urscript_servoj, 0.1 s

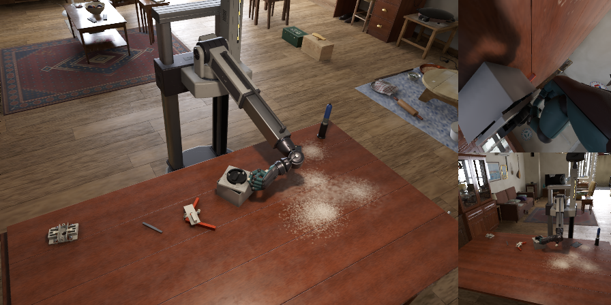R joints -6 71 241 -71 -94 6, 678 -143 876, -64 -76 -9, 73 -57 -37, 0, tips 18 41 103, 20 53 103, 7 33 75, -8 29 68, -17 30 61. Torso joints 678. Base. Camera 1517 -726 1919, -65 38 -66, 48 88 3
servoj([-0.0999, 1.2476, 0.241, -1.2318, -1.6400, 0.1069])
rq_move(255)
set_thumb([0.018, 0.041, 0.103])
set_index([0.020, 0.053, 0.103])
set_middle([0.007, 0.033, 0.075])
set_ring([-0.008, 0.029, 0.068])
set_little([-0.017, 0.030, 0.061])
set_torso([0.678])
set_base([0.000, 0.000, 0.0000])

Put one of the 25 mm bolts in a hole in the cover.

servoj([-0.1003, 1.2460, 0.236, -1.2365, -1.6250, 0.1593])
set_thumb([0.018, 0.044, 0.102])
set_index([0.020, 0.051, 0.101])
set_ring([-0.008, 0.029, 0.067])
set_little([-0.016, 0.031, 0.061])
